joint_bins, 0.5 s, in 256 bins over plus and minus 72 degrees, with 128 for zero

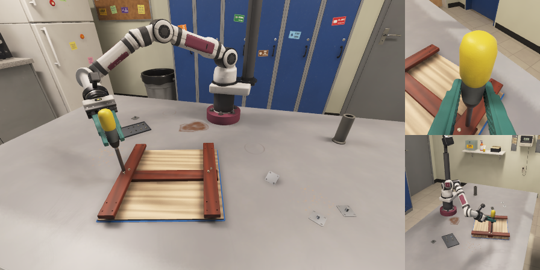R joints 43 62 58 35 93 34, 527 -202 164, 56 67 -50, 76 -64 -1, 29. Camera 867 158 434, -81 -26 -52, -29 96 -2

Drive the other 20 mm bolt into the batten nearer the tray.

128 127 131 129 127 127 0
